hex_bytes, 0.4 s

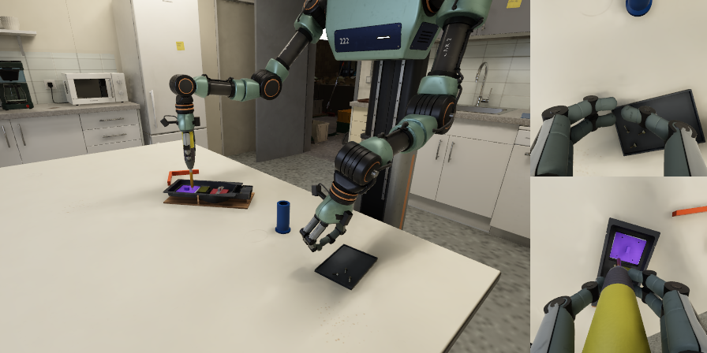R -267 286 990, 0 100 2, -16 -2 99, 28, tips 0 -25 146, 12 20 146, -12 21 146. L 129 403 603, -25 95 17, 86 13 50, 5, tips 0 12 130, 12 -10 131, -12 -11 131. Base. Camera 1221, 0 35 94, 100 0 0

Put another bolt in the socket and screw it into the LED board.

800800800800800800E4180080080080080080080080080067A8F07616F1670B00F53800800800800800800800800800800800800
